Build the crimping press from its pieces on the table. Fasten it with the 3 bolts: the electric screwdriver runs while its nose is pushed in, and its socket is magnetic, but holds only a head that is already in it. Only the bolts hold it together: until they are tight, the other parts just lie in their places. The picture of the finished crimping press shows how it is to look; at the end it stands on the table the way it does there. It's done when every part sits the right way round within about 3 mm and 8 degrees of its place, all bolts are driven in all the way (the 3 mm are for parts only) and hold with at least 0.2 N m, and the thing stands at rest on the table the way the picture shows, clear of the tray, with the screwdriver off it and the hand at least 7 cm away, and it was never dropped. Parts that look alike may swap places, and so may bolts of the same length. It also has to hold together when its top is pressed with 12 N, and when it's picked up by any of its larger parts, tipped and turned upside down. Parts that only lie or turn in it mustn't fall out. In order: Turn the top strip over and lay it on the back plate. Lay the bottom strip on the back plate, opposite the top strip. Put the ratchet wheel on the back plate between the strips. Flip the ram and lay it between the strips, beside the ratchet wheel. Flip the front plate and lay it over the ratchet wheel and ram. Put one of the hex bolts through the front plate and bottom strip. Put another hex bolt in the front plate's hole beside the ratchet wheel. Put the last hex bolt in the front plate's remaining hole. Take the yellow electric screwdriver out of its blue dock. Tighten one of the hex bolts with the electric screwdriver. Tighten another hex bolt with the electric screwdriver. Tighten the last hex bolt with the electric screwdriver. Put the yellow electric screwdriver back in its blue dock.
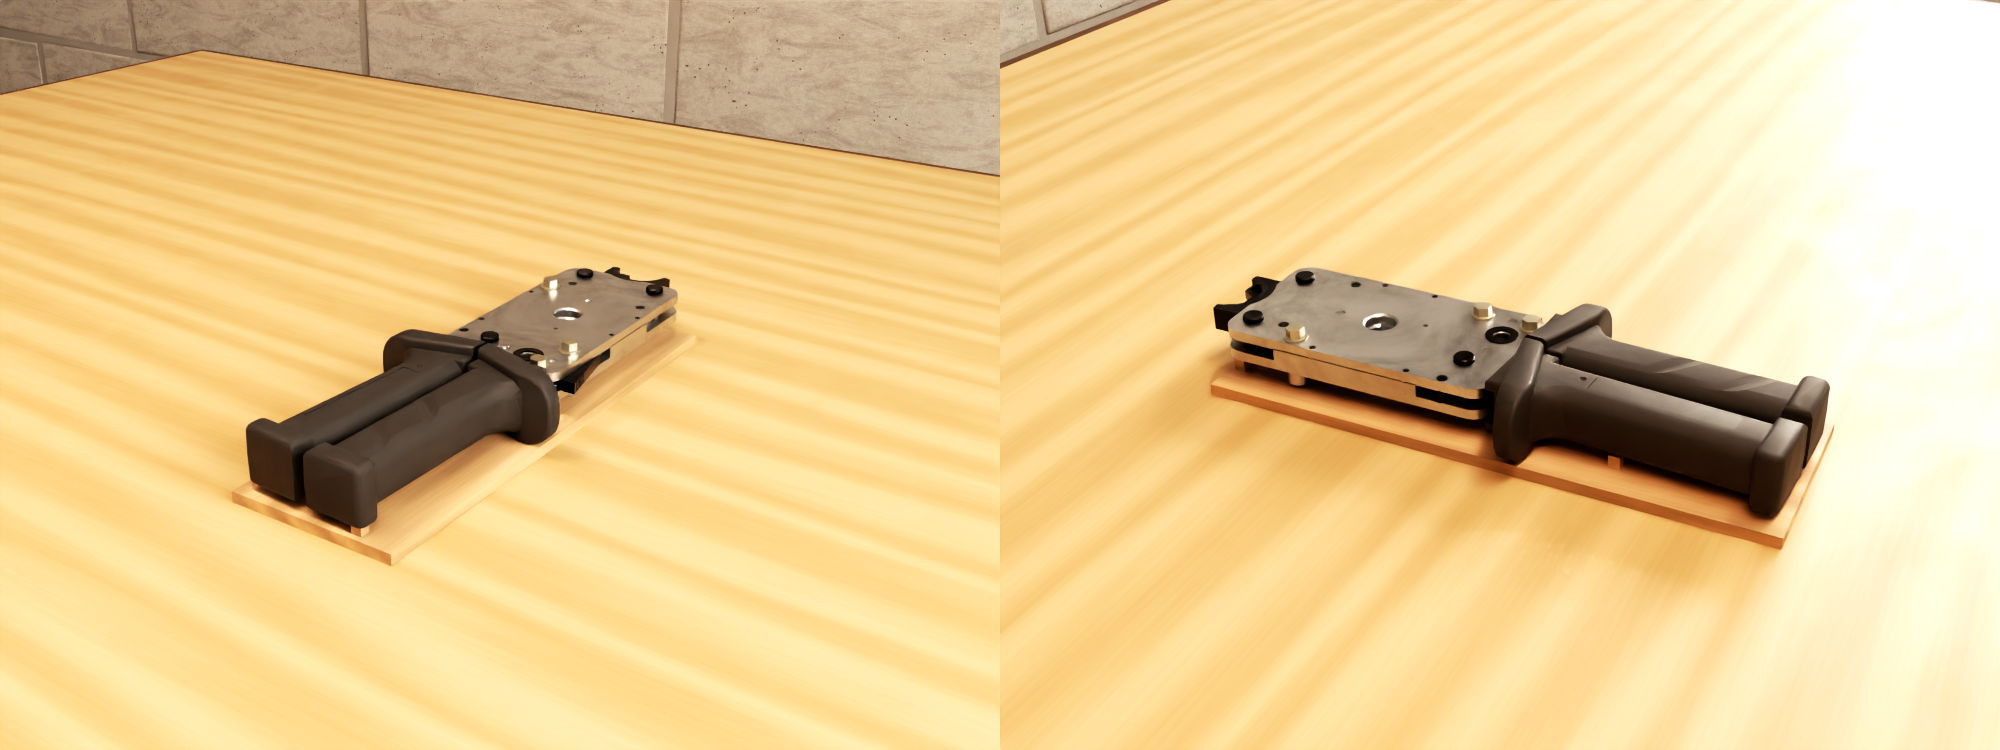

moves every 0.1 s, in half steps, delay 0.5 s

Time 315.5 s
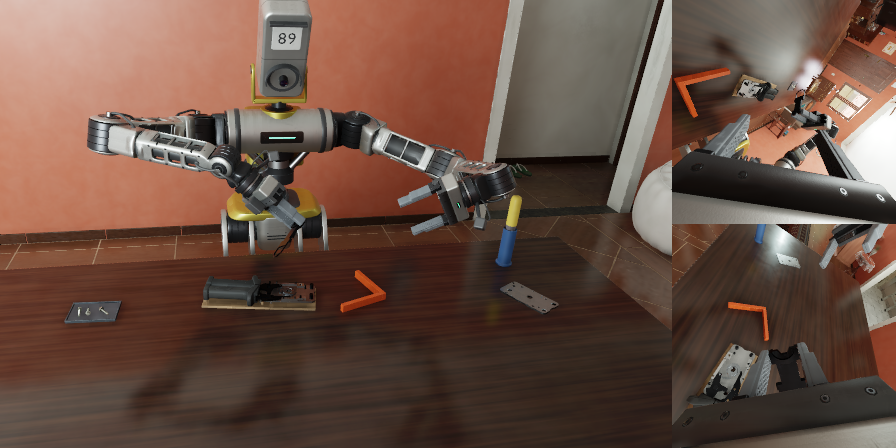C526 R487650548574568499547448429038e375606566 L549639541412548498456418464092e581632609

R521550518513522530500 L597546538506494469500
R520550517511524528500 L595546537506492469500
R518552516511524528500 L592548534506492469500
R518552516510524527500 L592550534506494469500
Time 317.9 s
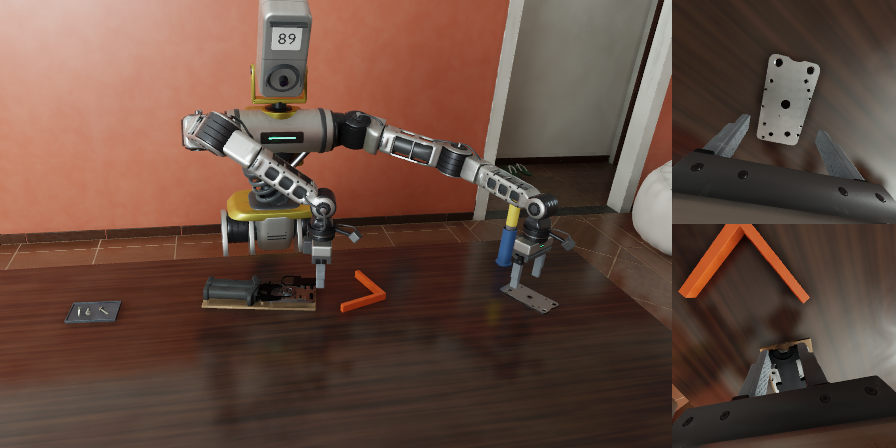C526 R500695560500600500503500400038e439601562 L637698576500600499423499436092e591634631

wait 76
R504506501499500502500
R507514500
R507520500499500504500
R506522499e510526497
R503520500
R501516498e498522493
R501510498
hold
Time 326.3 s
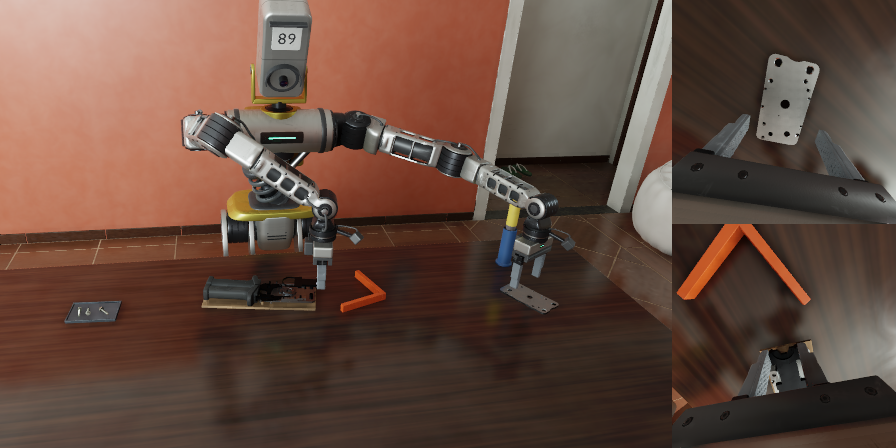C526 R501697560500600500503500400038e440603562 L637698576500600499423499436092e591634631

hold
hold
hold
hold
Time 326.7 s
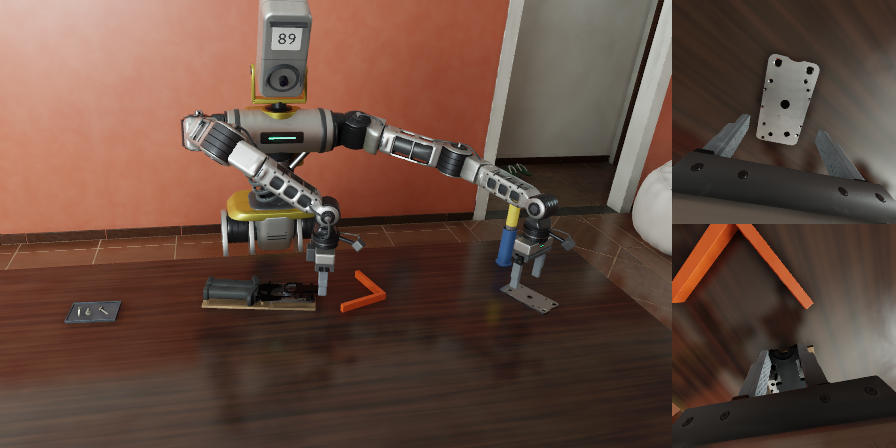C526 R502701560498600500503500400038e442607562 L637698576500600499423499436092e591634631

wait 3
R498502499
R497504500
R498504503
R498502506
R500502500
hold
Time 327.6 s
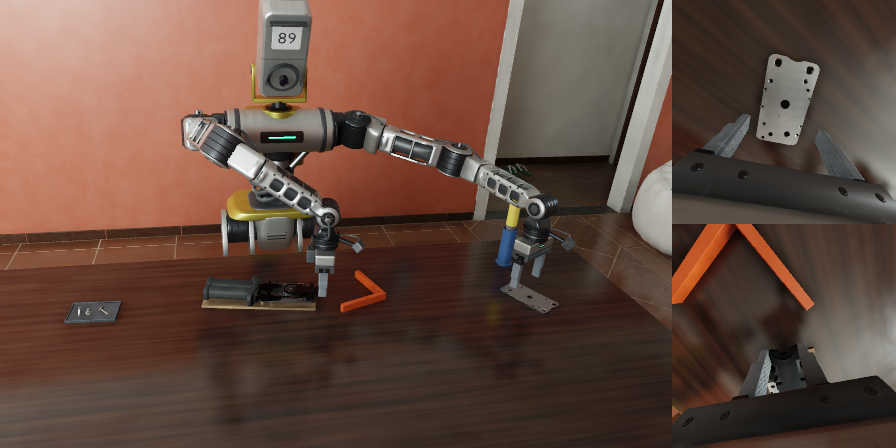C526 R502702560498600499503500400038e441608561 L637698576500600499423499437092e591634631

R500502500
R500502503
R502504501
R501504498
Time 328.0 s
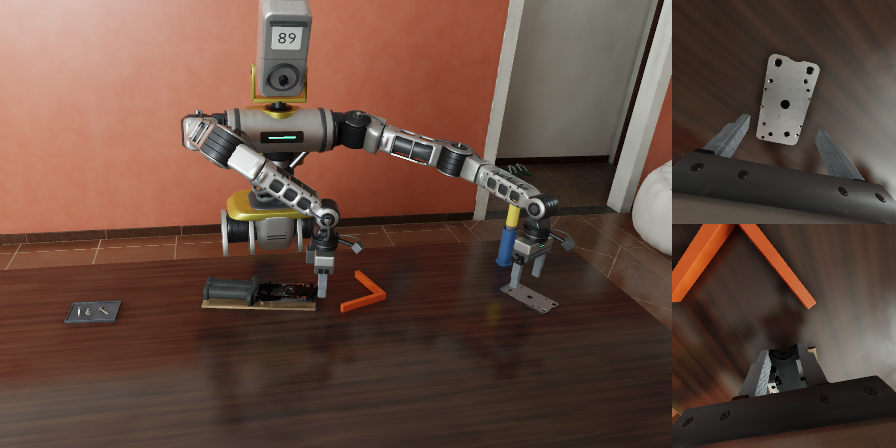C526 R501702560498600499503499400038e441608561 L637698576500600499423499437092e591634631

R501506498e497512498
R501506498 Le503494500
hold
hold
